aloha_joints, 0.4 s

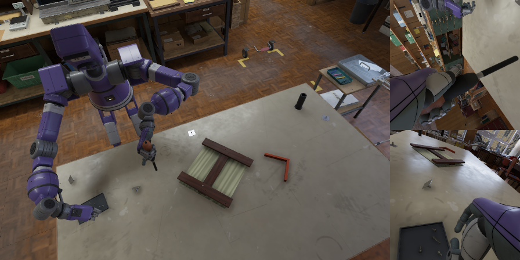R joints 87 31 -43 47 89 -79 -57, 607 -220 43, -20 10 -97, 48 88 -1, 5, tips 17 33 106, 18 61 108, 7 44 74, -10 41 66. L joints 109 52 -74 120 26 -60 -16, 626 148 311, 86 39 -32, -38 92 9, 0, tips 65 -96 78, 22 -31 75, 5 -27 67, -11 -26 63. Torso joints 383. Base. Camera 1136 154 1119, -58 19 -79, 37 93 -5
[1.906, 0.900, -1.300, 2.099, 0.454, -1.039, -0.283, 0.00, 0.065, -0.096, 0.078, 0.022, -0.031, 0.075, 0.005, -0.027, 0.067, -0.011, -0.026, 0.063, 1.520, 0.544, -0.758, 0.813, 1.556, -1.379, -0.987, 0.05, 0.017, 0.033, 0.106, 0.018, 0.061, 0.108, 0.007, 0.044, 0.074, -0.010, 0.041, 0.066, 0.383, 0.000, 0.000, 0.000]

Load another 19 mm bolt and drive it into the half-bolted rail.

[1.910, 0.900, -1.298, 2.099, 0.463, -1.041, -0.285, 0.00, 0.065, -0.096, 0.079, 0.022, -0.031, 0.071, 0.005, -0.029, 0.061, -0.011, -0.029, 0.058, 1.441, 0.583, -0.763, 0.931, 1.563, -1.331, -0.943, 0.00, 0.018, 0.039, 0.104, 0.019, 0.055, 0.105, 0.007, 0.043, 0.071, -0.010, 0.041, 0.063, 0.382, 0.000, 0.000, 0.000]
